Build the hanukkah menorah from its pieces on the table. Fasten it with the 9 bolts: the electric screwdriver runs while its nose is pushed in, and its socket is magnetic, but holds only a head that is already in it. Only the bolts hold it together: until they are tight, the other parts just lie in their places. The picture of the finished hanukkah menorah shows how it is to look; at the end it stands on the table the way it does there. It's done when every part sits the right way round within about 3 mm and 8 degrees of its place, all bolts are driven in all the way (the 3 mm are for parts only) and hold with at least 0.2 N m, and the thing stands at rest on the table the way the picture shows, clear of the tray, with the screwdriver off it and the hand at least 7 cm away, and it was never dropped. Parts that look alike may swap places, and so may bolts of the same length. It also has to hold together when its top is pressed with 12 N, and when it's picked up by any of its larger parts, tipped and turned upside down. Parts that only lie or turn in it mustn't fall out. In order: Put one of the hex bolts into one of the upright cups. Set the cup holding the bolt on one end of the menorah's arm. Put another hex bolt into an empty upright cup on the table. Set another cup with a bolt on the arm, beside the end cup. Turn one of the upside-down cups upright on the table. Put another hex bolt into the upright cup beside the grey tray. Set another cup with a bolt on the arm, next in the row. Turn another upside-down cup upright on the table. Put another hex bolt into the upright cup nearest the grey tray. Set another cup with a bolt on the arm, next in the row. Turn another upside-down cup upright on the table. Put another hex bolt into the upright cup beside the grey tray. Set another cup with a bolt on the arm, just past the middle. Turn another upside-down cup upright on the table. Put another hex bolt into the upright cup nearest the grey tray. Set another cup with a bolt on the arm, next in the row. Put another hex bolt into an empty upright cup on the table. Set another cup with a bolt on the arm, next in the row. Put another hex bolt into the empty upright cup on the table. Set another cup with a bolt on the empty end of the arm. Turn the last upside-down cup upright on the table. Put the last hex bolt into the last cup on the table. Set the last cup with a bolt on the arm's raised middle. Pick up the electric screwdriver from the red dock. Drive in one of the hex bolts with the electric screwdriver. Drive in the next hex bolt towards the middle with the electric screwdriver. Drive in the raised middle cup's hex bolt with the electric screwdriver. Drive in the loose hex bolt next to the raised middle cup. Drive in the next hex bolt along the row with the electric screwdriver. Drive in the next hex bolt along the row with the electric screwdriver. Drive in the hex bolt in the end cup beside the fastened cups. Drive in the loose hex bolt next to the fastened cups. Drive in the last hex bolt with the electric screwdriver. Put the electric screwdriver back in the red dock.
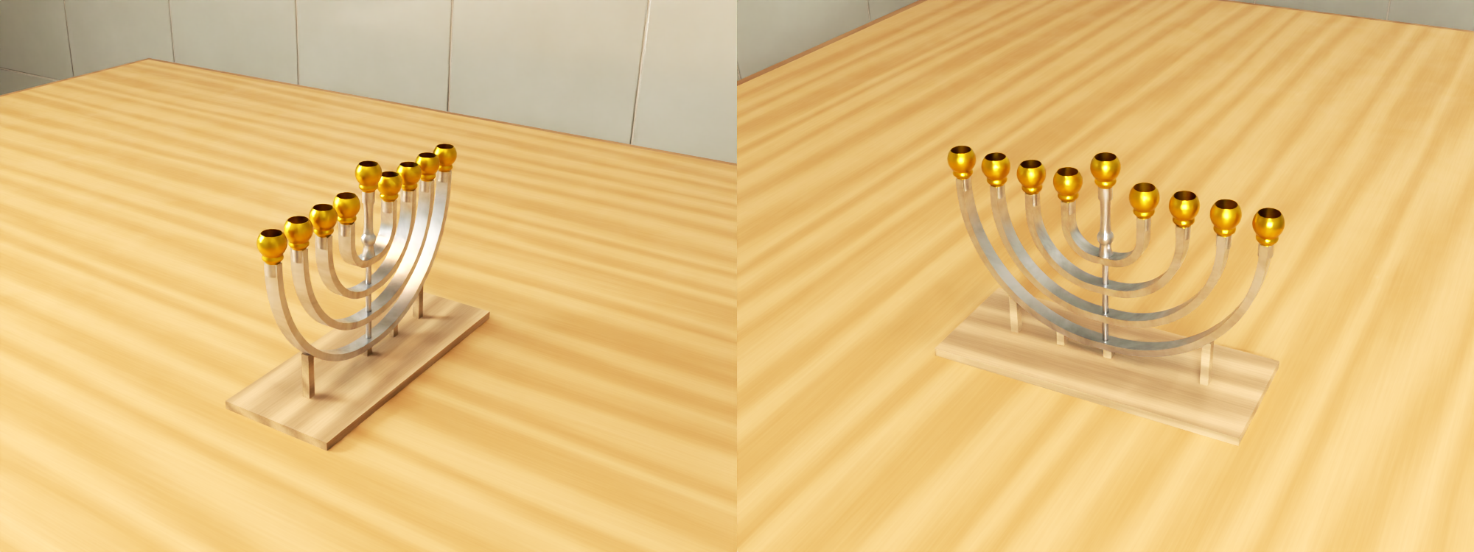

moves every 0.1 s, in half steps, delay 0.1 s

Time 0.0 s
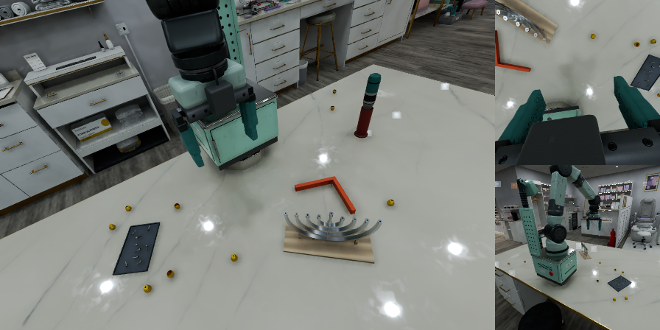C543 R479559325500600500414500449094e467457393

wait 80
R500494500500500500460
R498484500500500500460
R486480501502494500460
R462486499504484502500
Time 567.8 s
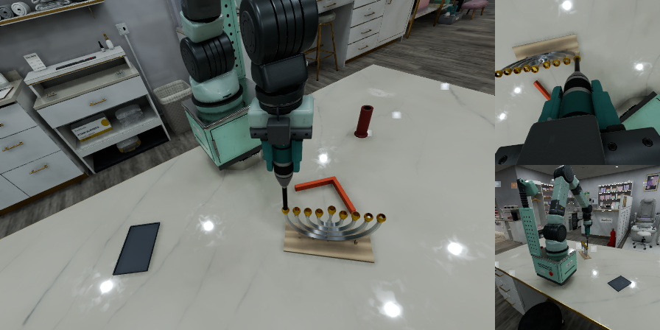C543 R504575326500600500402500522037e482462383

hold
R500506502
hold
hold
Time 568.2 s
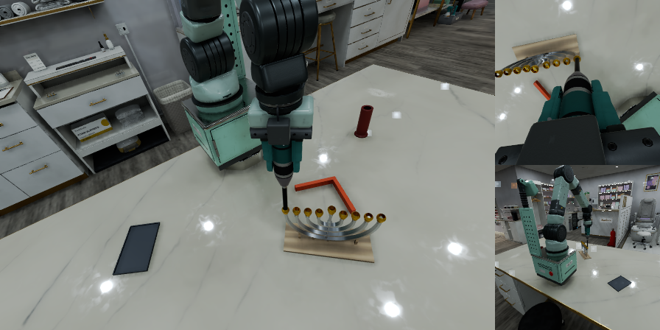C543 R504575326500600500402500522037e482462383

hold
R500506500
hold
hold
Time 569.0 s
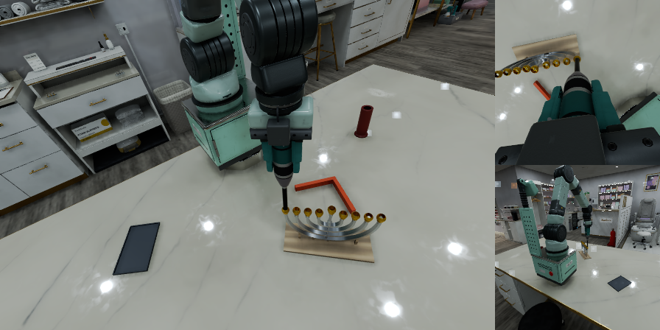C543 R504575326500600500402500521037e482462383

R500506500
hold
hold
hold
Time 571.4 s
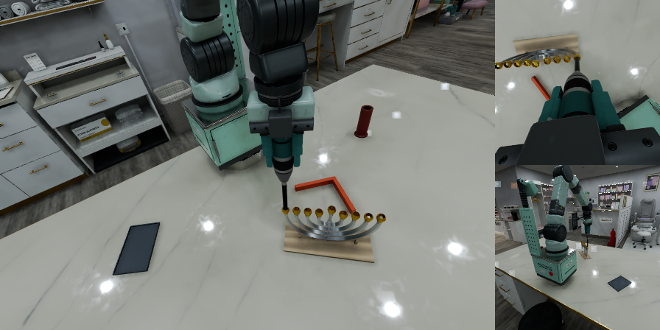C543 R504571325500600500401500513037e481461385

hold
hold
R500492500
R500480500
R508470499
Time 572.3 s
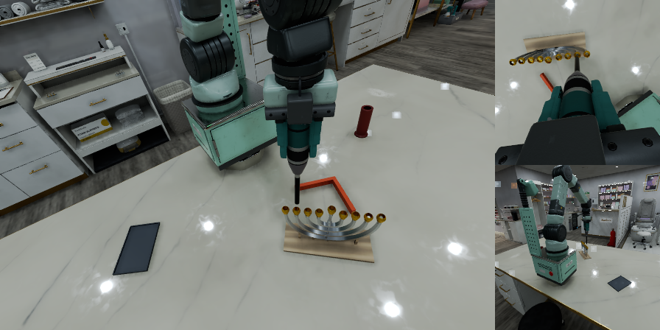C543 R512565324499600500401499514037e482461386

R590498481500506500500
R590498481500504500500
R590498481500504498500
R586498480498506498500
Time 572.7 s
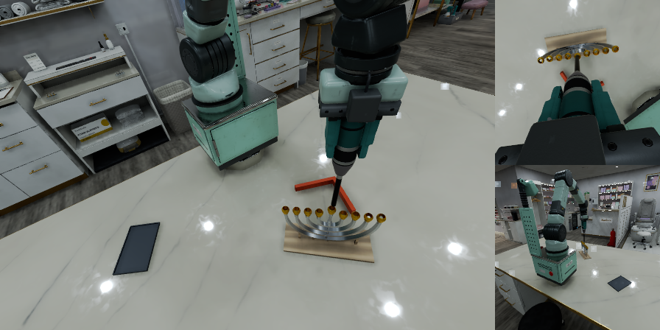C543 R531565319499600501402499518037e492466380

R575500484
R559504486500504500500
R535514493
R514522497
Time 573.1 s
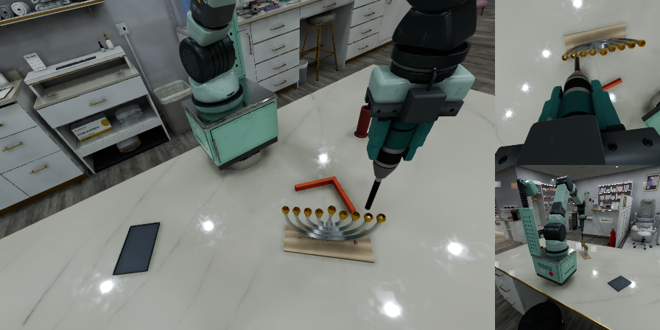C543 R545566316499600500402499522037e500472376

R504522498
R500516500
R500508500
R500500500
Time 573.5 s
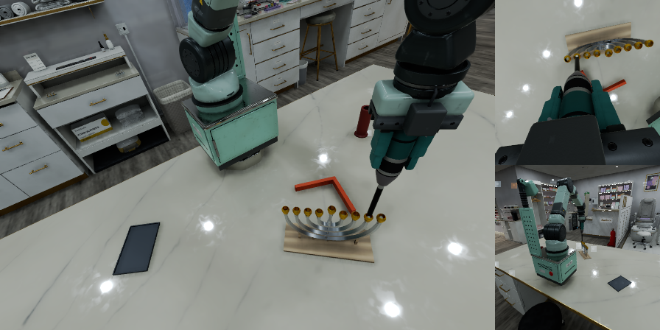C543 R546571316500600500402500522037e503474374

hold
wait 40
R500500498
hold
R500502498
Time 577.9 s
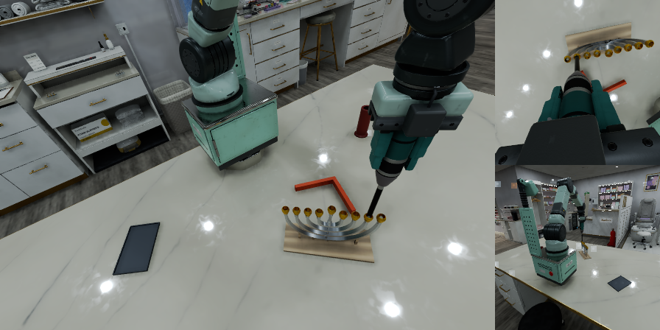C543 R546571316500600500402500521037e503474374

R500502500
R500504500
hold
R500500500
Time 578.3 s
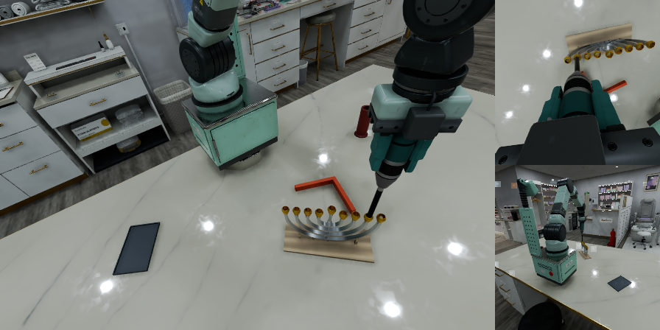C543 R546572316500600500402500521037e503475373

hold
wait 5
R498498500
R498500500
R498502500
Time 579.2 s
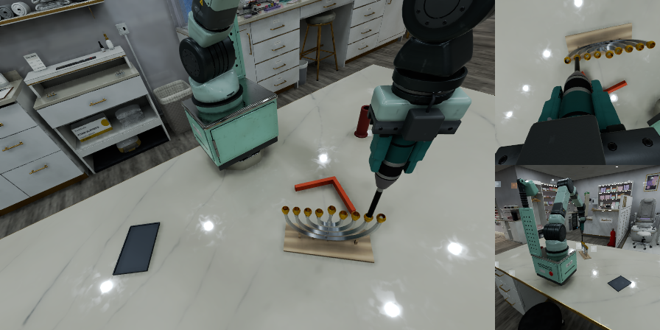C543 R546572316500600500402500521037e503475373

hold
R500502500
hold
R500502502
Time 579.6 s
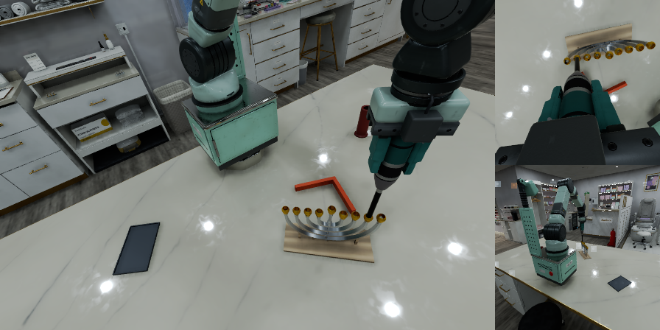C543 R546573316500600500402500521037e503475373

hold
R502498502
hold
R502500500
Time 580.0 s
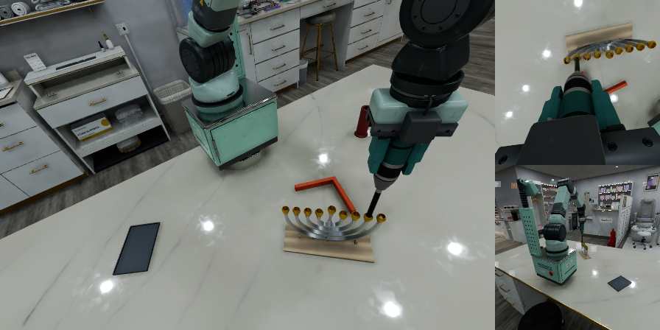C543 R546573316500600500402500521037e503475373

hold
R498500500
R498502500
R498504500
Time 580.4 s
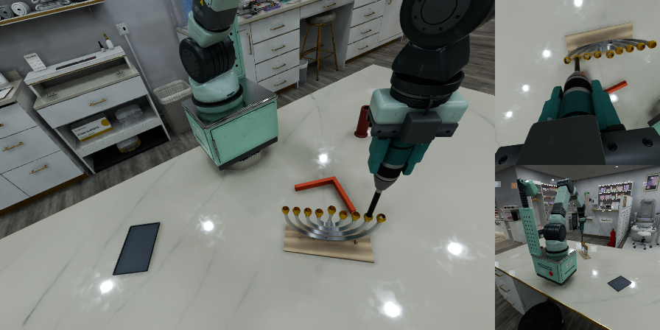C543 R546573316500600501402500521037e503475373

R500506500
hold
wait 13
R498506500
hold
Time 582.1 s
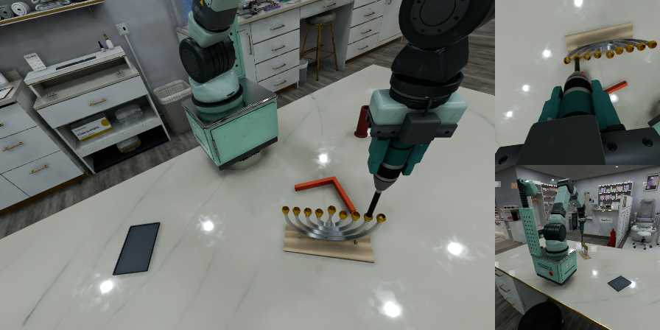C543 R546574316500600501402500521037e503475373

R500508500
hold
hold
hold
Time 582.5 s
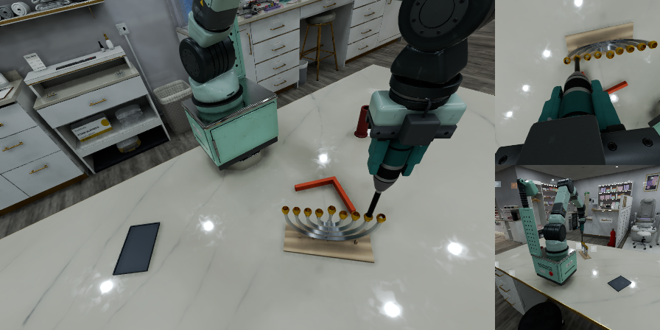C543 R546574316500600501402500521037e503475373

R498508500
hold
hold
R500506500
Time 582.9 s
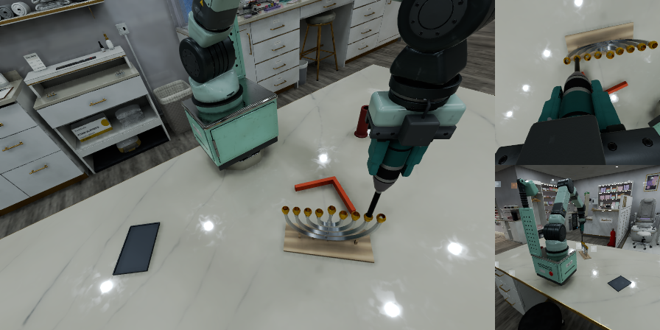C543 R546574316500600501402500521037e503475373

hold
hold
hold
hold
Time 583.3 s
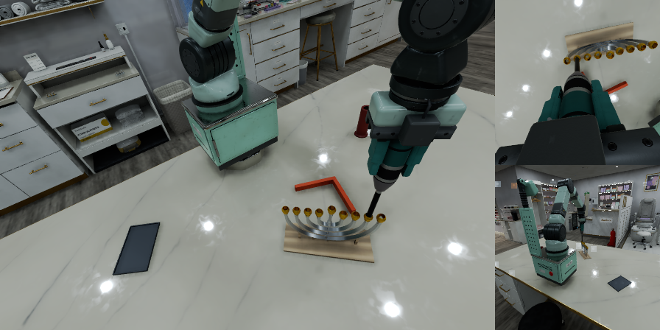C543 R546574316500600501402500521037e503475372

hold
hold
hold
hold
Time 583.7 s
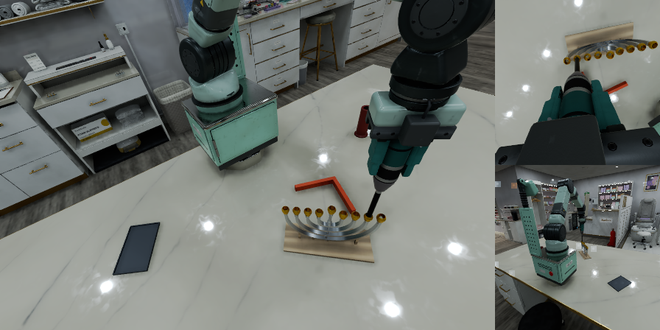C543 R546574316500600501402500521037e503475372

hold
R500506502
hold
hold
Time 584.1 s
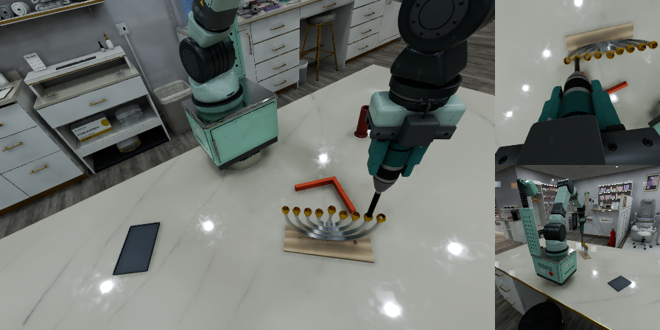C543 R546574316500600501402500521037e503475373

hold
hold
hold
R500506500
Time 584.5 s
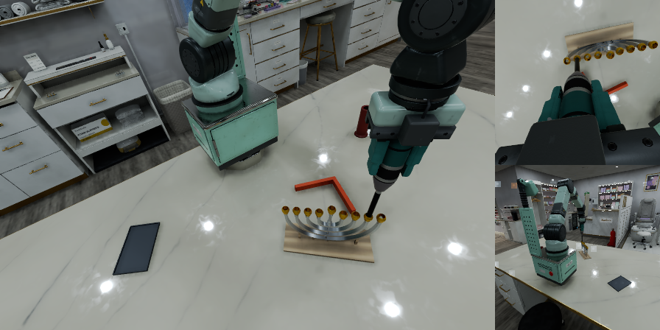C543 R546574316500600500402500521037e504475373

hold
R500506502
R500506502
hold
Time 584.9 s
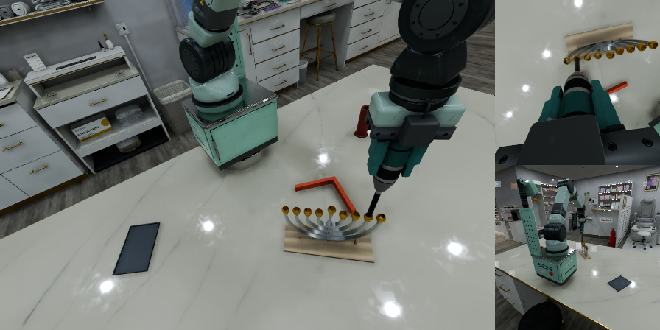C543 R546575316500600500402500521037e504475373

R500506500
hold
hold
R500506502
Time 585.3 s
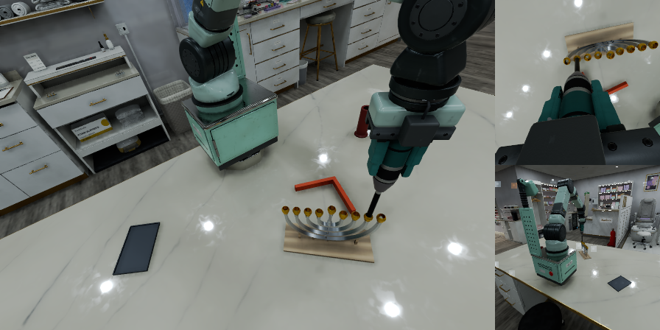C543 R546575316500600500402500521037e504475373

hold
hold
R500506500
hold
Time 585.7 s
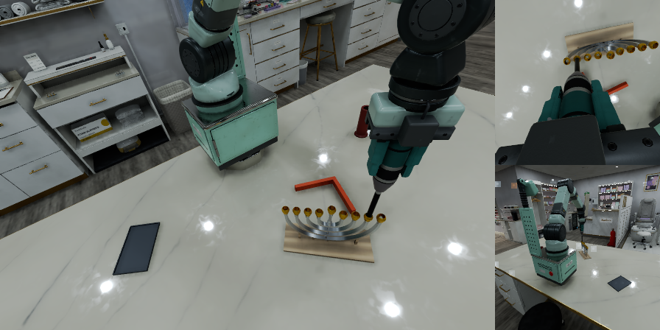C543 R546575316500600500402500521037e504475373

hold
R500506502
hold
hold
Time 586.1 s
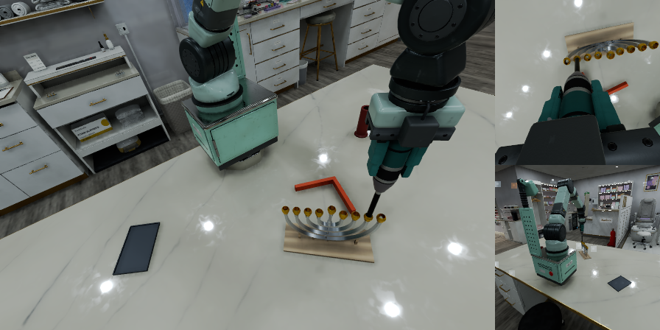C543 R546575316500600500402500521037e504475373

R500506500
hold
R500508500
hold
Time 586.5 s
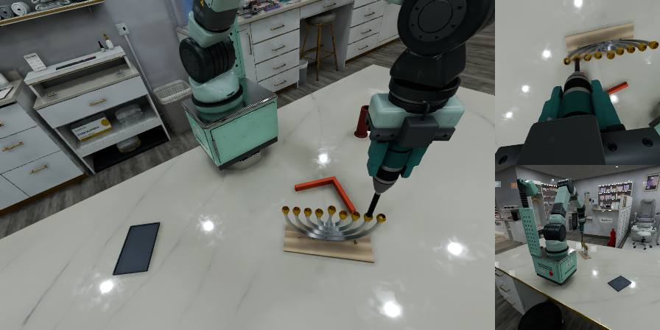C543 R546575316500600500402500521037e504476372

hold
hold
hold
hold
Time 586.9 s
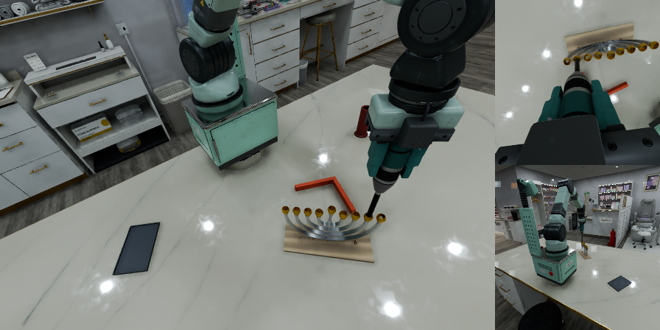C543 R546575316500600500402500521037e504476372

hold
hold
hold
hold
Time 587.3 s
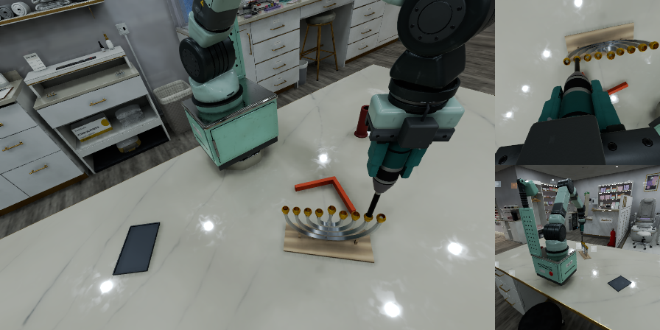C543 R546575316500600500402500521037e504476372

hold
hold
hold
hold
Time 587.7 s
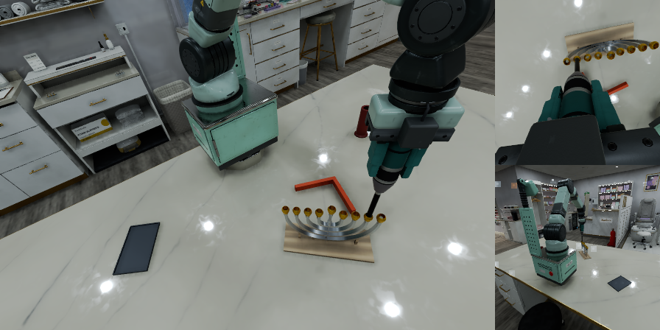C543 R546575316500600500402500521037e504476372

hold
Re508502505
hold
hold
hold
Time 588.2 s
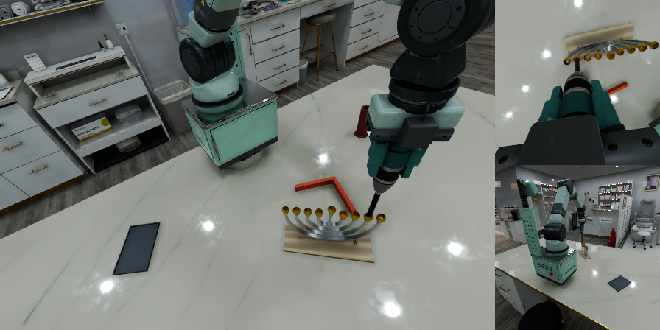C543 R546575316500600500402500521037e505476373

R500504500500498500500
R500498500500494500500
R500486500500490500500
R500474500500486500500
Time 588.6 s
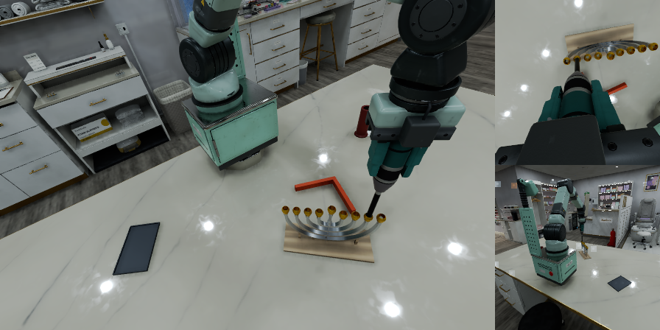C543 R546575316500600500402500519037e505476373

R504466498
R508470497500498500500
R518482495500508500500
R531492494500514500500
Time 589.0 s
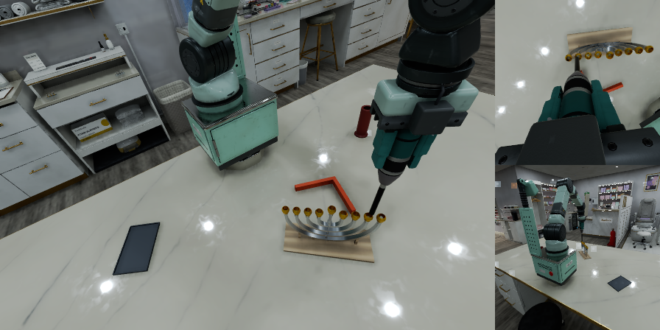C543 R548569316500600500401500514037e503474374

R528502496500512500500
R518508497
R506506498
R502504500500502500500
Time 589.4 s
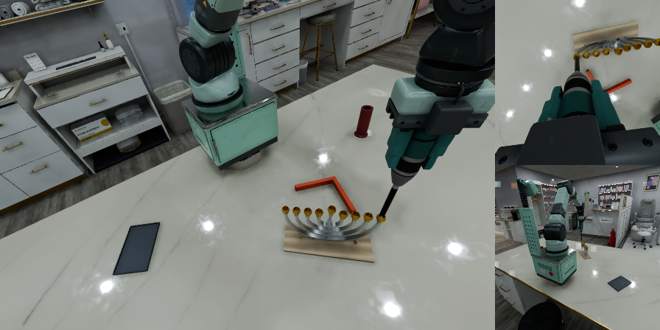C543 R552570315500600500402499521037e507477373

hold
hold
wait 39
R500502500
R500504500
